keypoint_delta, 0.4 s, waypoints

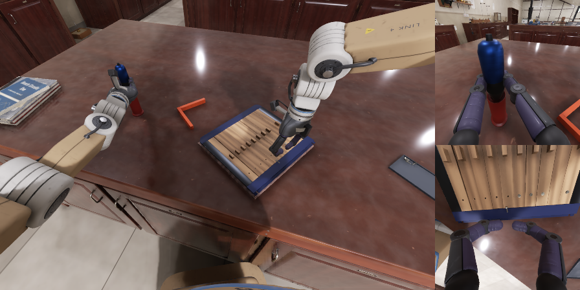R 199 461 359, -1 100 0, 83 1 55, 14, tips 0 -16 130, 0 15 131. L -315 397 636, -7 16 98, 100 -5 8, 17, tips 0 -7 151, 0 -40 157. Base. Head -8 50. Camera 548, 0 77 64, 100 0 0

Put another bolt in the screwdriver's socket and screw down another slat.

R500500500504500502496500497t500500500i500500500 L501504501485500498514499500t502446453i498570479 B500500500
